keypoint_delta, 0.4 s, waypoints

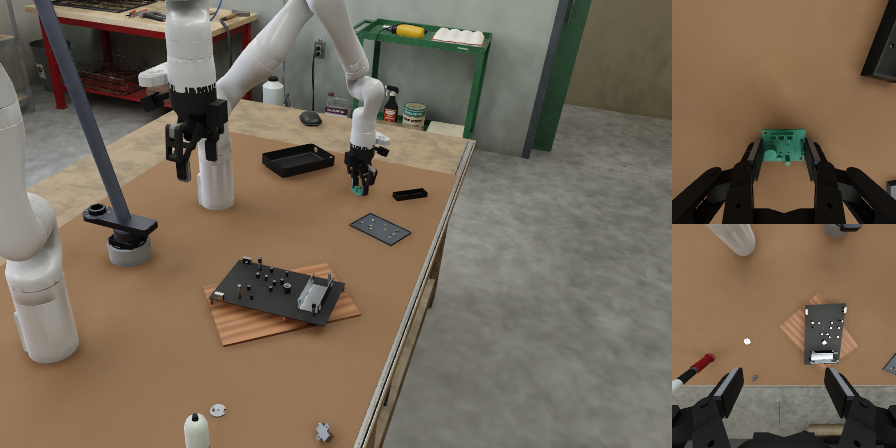R -215 433 910, 0 100 0, 33 0 94, 85. L 121 806 1598, 2 100 1, 55 0 -84, 45. Camera 829, 3 51 86, 100 -6 0

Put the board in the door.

R513522482488501505514501494 L500482500494500507505500491
